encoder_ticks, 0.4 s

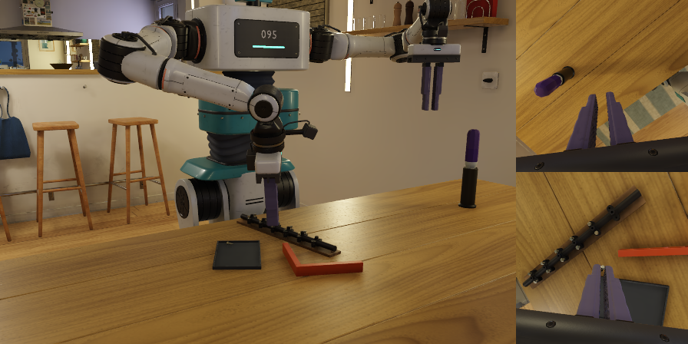R joints 78 42 -99 93 -85 72 -5, 427 -166 71, -18 18 -97, 79 -56 -26, 6. L joints 78 82 -61 116 -84 106 5, 359 400 286, 0 0 -100, -50 -87 0, 15. Torso joints 397. Base. Camera 1261 -707 379, -84 51 -20, 52 86 0
2932,2523,926,3107,1083,2871,1993,6,2935,2983,1357,3371,1095,3254,2099,15,397,0,0,2048

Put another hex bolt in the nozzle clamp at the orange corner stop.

2876,2586,978,3142,1089,2732,1833,0,2935,2982,1357,3371,1094,3255,2100,15,398,0,0,2048
